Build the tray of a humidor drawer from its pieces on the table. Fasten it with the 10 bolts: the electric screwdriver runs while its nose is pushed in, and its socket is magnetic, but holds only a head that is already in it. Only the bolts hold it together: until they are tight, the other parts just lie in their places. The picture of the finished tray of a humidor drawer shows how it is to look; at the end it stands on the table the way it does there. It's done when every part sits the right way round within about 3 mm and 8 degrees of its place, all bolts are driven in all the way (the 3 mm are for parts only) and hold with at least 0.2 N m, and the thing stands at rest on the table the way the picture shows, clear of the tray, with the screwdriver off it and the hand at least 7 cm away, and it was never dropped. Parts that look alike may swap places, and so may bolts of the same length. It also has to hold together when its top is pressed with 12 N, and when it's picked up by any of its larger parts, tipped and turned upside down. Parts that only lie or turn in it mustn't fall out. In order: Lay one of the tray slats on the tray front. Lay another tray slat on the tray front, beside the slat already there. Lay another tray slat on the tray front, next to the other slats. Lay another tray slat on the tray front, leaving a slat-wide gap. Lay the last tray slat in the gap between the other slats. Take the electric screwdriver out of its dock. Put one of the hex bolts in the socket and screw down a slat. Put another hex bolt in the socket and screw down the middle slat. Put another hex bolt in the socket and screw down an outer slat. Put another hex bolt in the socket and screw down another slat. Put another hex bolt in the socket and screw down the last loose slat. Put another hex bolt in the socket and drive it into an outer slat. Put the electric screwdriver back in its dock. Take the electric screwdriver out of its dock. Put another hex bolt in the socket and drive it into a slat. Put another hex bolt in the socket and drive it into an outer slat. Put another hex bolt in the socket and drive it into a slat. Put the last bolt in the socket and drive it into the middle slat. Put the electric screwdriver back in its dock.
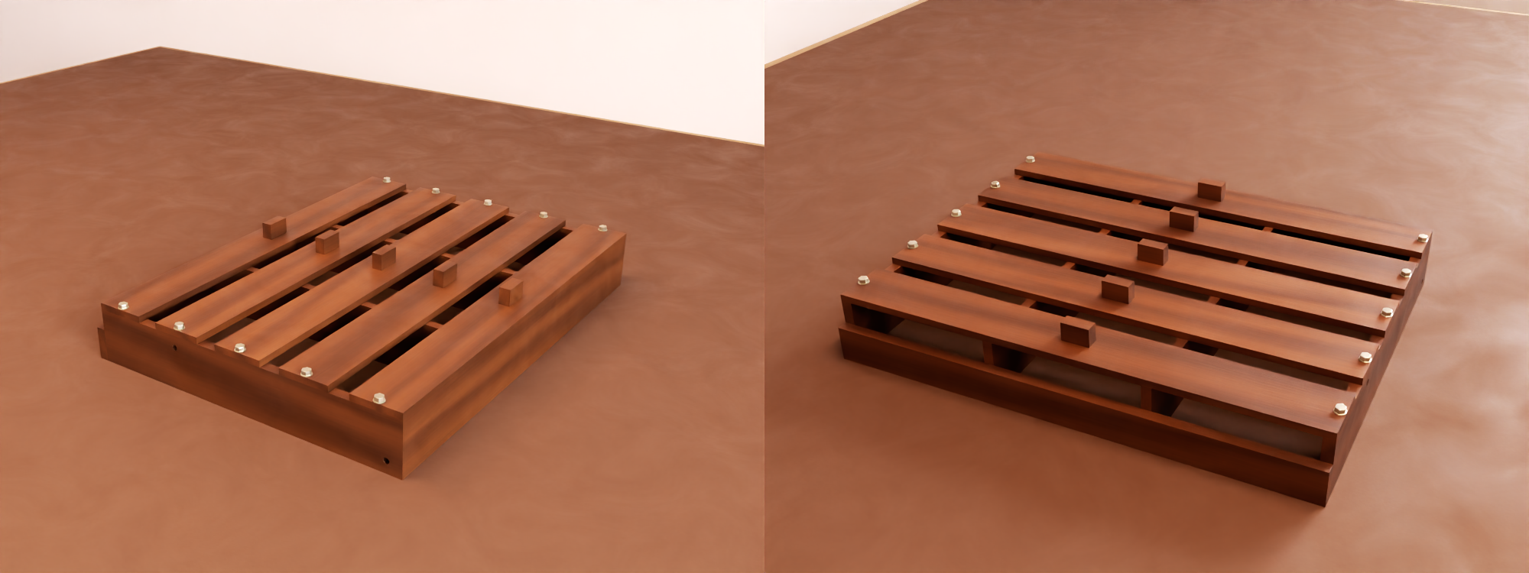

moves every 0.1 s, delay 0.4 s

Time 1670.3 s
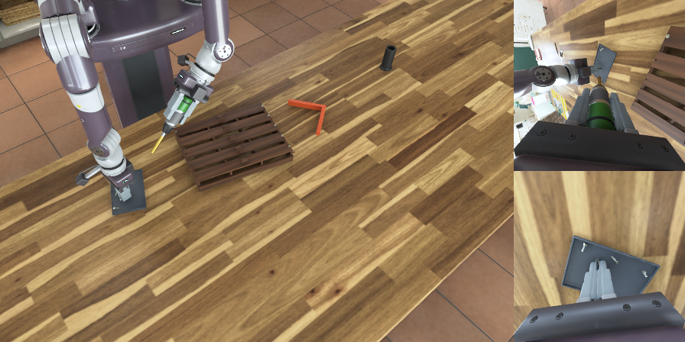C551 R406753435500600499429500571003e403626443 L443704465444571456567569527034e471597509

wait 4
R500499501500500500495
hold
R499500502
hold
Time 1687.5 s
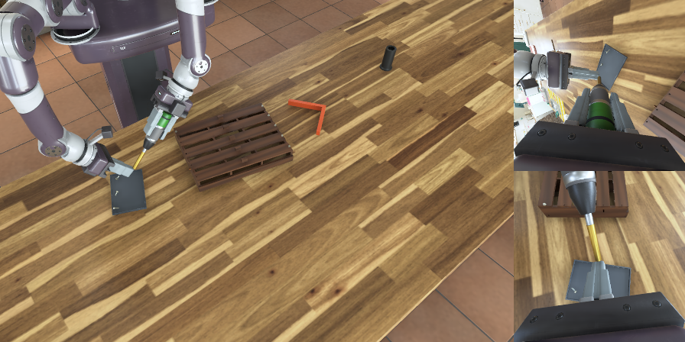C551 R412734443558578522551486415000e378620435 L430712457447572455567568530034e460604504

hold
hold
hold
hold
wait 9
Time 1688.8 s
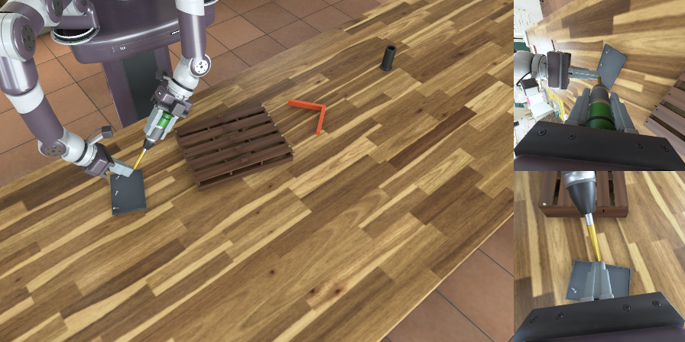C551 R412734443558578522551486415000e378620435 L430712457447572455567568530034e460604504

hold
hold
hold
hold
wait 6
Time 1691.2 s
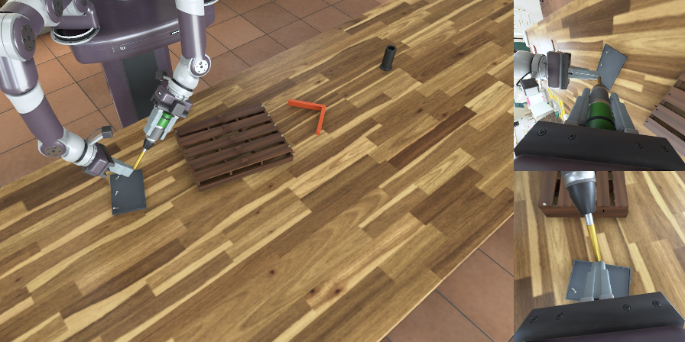C551 R412734443558578522551486415000e378620435 L430712457447572455567568530034e460604504

hold
hold
hold
hold
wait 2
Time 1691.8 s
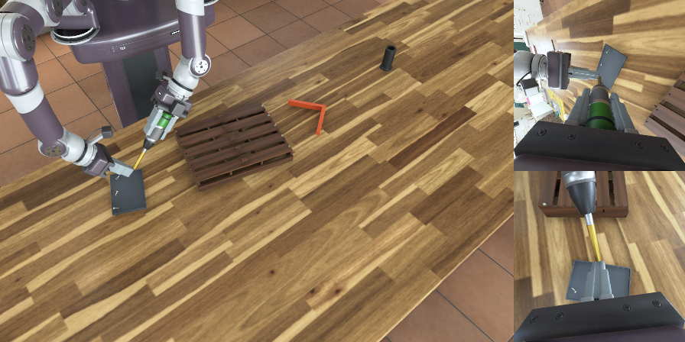C551 R412734443558578522551486415000e378620435 L430712457447572455567568530034e460604504

hold
hold
hold
hold
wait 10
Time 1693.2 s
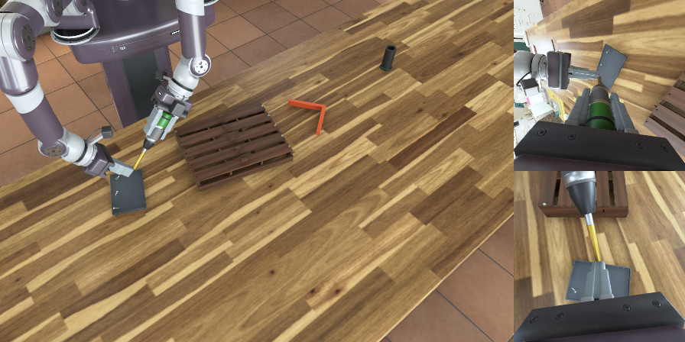C551 R412734443558578522551486415000e378620435 L430712457447572455567568530034e460604504

hold
hold
hold
hold
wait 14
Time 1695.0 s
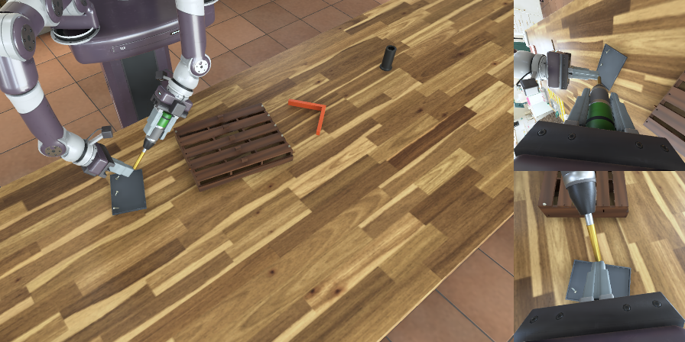C551 R412734443558578522551486415000e378620435 L430712457447572455567568530034e460604504

hold
hold
hold
hold
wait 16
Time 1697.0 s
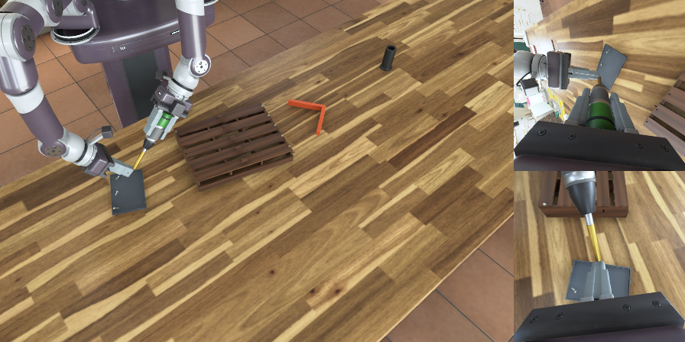C551 R412734443558578522551486415000e378620435 L430712457447572455567568530034e460604504

hold
hold
hold
hold
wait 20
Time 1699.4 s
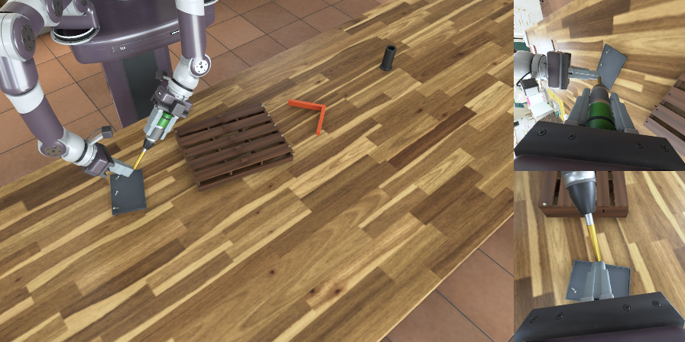C551 R412734443558578522551486415000e378620435 L430712457447572455567568530034e460604504

hold
hold
hold
hold
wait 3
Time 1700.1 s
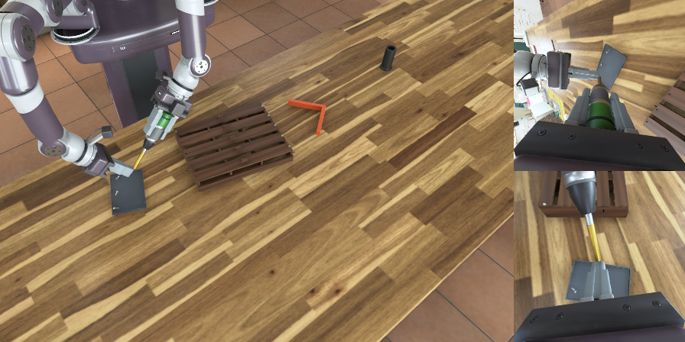C551 R412734443558578522551486415000e378620435 L430712457447572455567568530034e460604504

hold
hold
hold
hold
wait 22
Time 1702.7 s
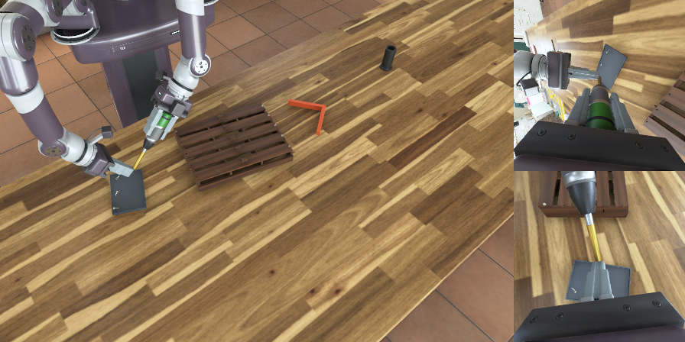C551 R412734443558578522551486415000e378620435 L430712457447572455567568530034e460604504

hold
hold
hold
hold
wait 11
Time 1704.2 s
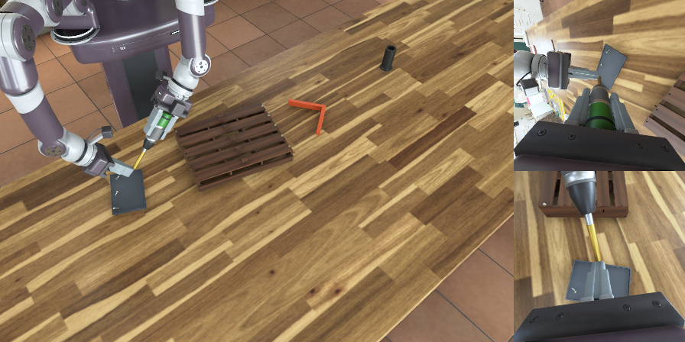C551 R412734443558578522551486415000e378620435 L430712457447572455567568530034e460604504

hold
hold
hold
hold
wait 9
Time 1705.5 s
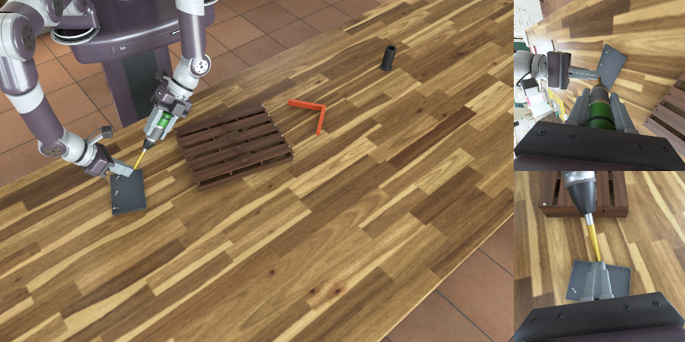C551 R412734443558578522551486415000e378620435 L430712457447572455567568530034e460604504

hold
hold
hold
hold
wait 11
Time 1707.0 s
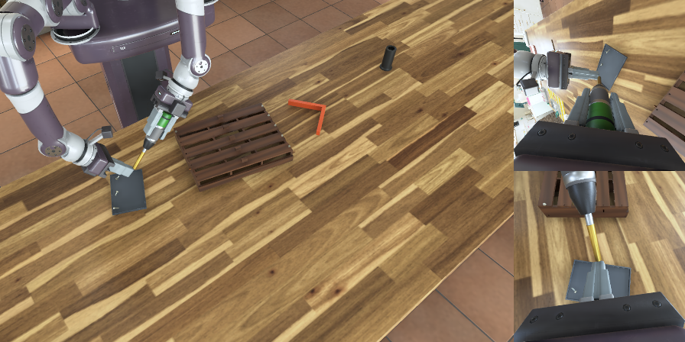C551 R412734443558578522551486415000e378620435 L430712457447572455567568530034e460604504

hold
hold
hold
hold
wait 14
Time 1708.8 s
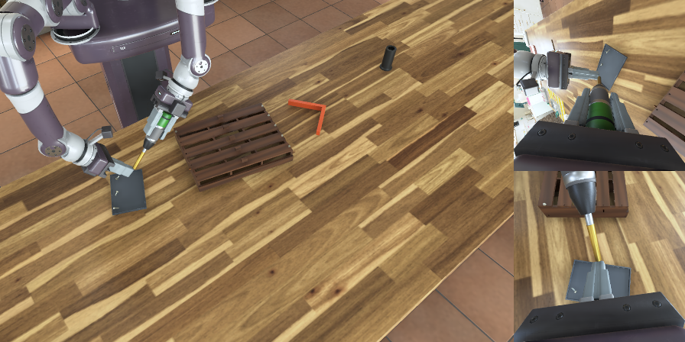C551 R412734443558578522551486415000e378620435 L430712457447572455567568530034e460604504

hold
hold
hold
hold
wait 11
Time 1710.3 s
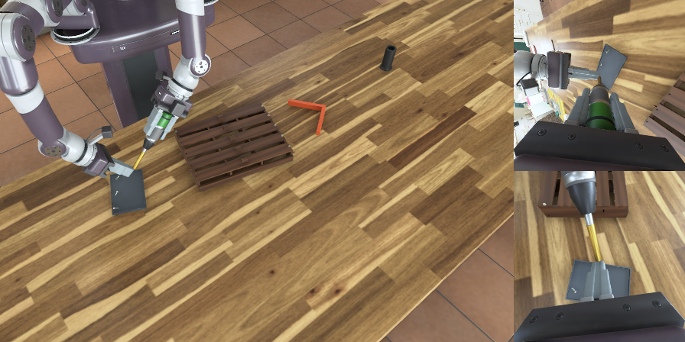C551 R412734443558578522551486415000e378620435 L430712457447572455567568530034e460604504

hold
R500499501500500500514
R500499501500500500510
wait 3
R499498501 L501497502
R498496500 L502496504
R496495500 L503494505
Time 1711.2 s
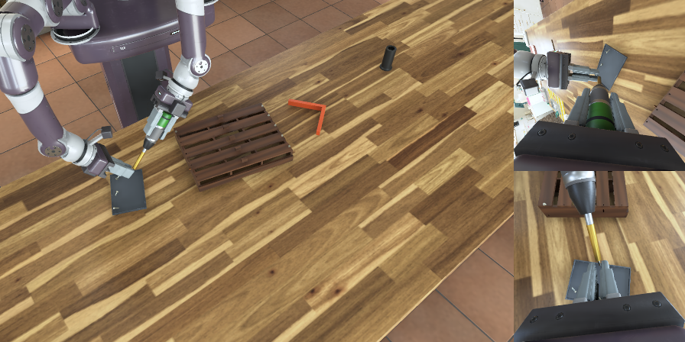C551 R412734442558578522551486415010e378620435 L430712457447572455567568530034e460604504

R494495499 L505493506
R495495499 L505493505
R497497500 L503494503
R499498501 L502496501
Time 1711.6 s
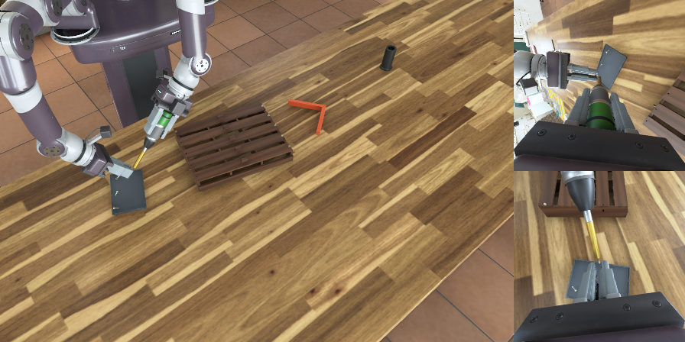C551 R411733442558578522551486415010e377619435 L430711458447572455567568530034e461604504

hold
hold
hold
hold
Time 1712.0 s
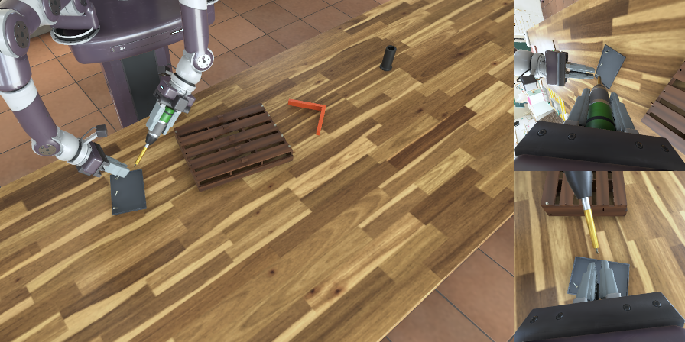C551 R409732442558578522551486415010e375618435 L432709459447572455567568530034e462601506

hold
hold
hold
hold
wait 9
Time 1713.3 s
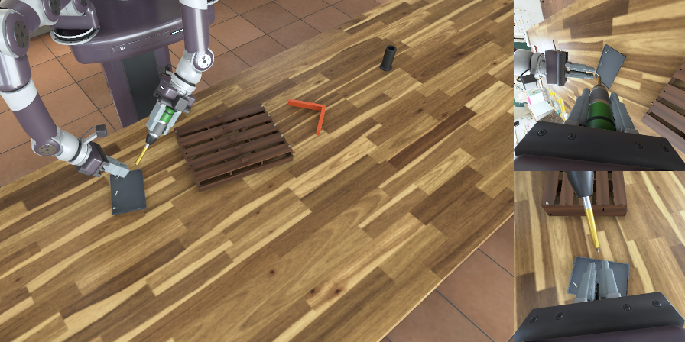C551 R409732441558578522551486415010e375618435 L432709459447572455567568530034e462601506

hold
hold
hold
hold
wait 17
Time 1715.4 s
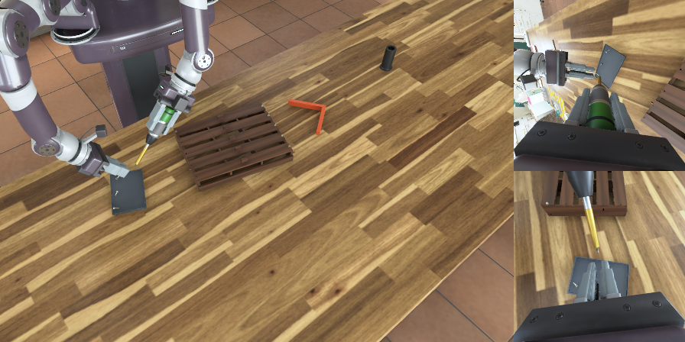C551 R409732441558578522551486415010e375618435 L432709459447572455567568530034e462601506

hold
hold
hold
hold
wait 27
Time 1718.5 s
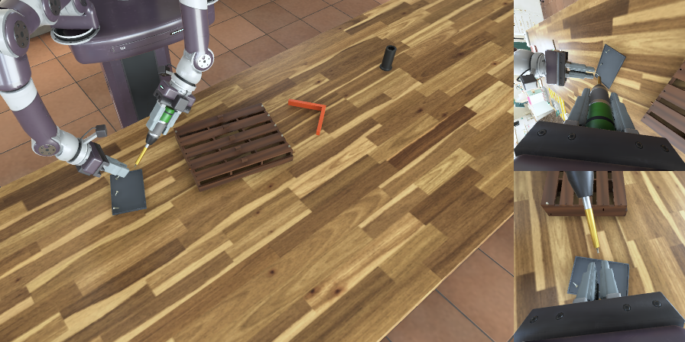C551 R409732441558578522551486415010e375618435 L432709459447572455567568530034e462601506

hold
hold
hold
hold
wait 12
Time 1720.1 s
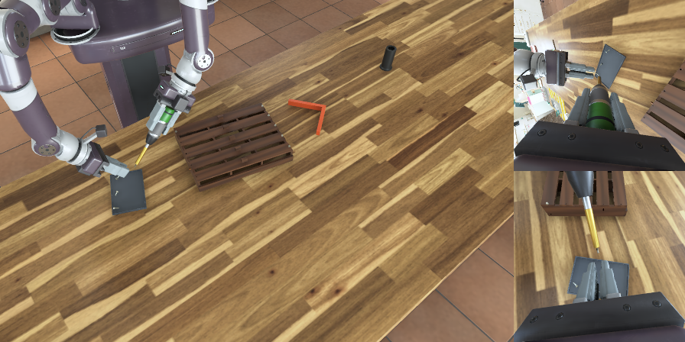C551 R409732441558578522551486415010e375618435 L432709459447572455567568530034e462601506

hold
hold
hold
hold
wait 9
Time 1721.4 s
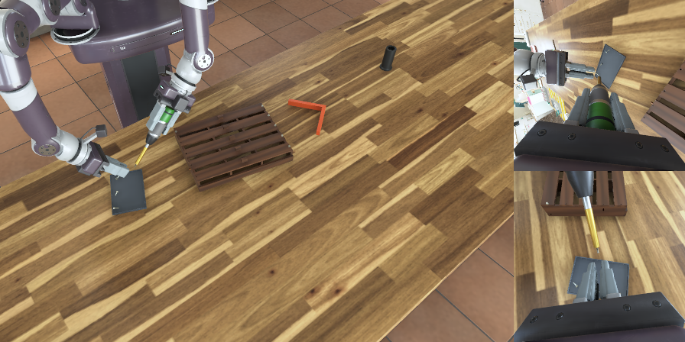C551 R409732441558578522551486415010e375618435 L432709459447572455567568530034e462601506

hold
hold
hold
hold
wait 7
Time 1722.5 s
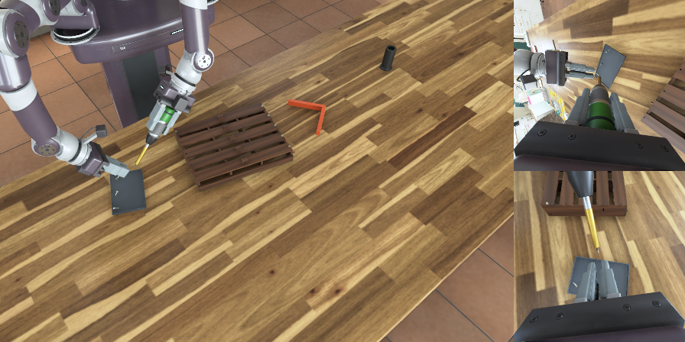C551 R409732441558578522551486415010e375618435 L432709459447572455567568530034e462601506

hold
hold
hold
hold
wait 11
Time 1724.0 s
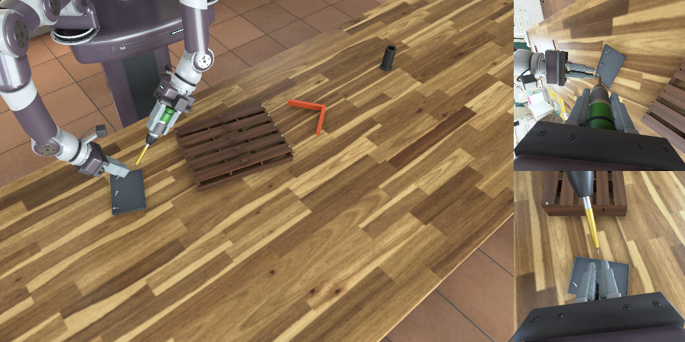C551 R409732441558578522551486415010e375618435 L432709459447572455567568530034e462601506

hold
hold
hold
hold
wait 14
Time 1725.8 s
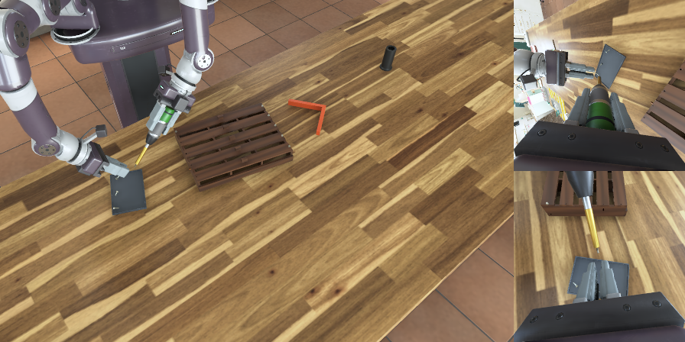C551 R409732441558578522551486415010e375618435 L432709459447572455567568530034e462601506

hold
hold
hold
hold
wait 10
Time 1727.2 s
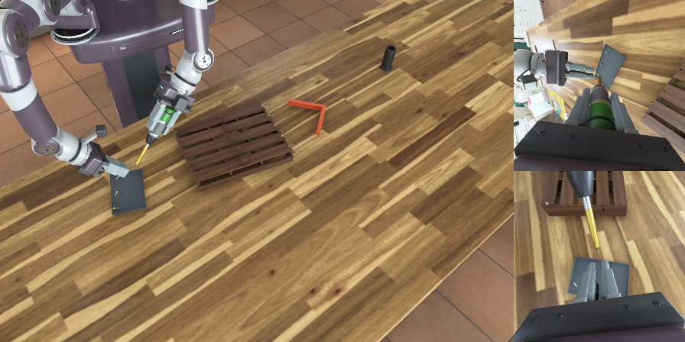C551 R409732441558578522551486415010e375618435 L432709459447572455567568530034e462601506

hold
hold
hold
hold
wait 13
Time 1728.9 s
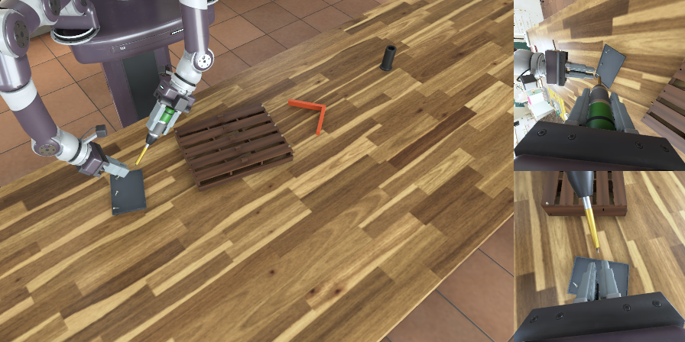C551 R409732441558578522551486415010e375618435 L432709459447572455567568530034e462601506

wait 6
L501497502501500499500
L502495502504501498500
L503494503509501496500
L504493503512502494500
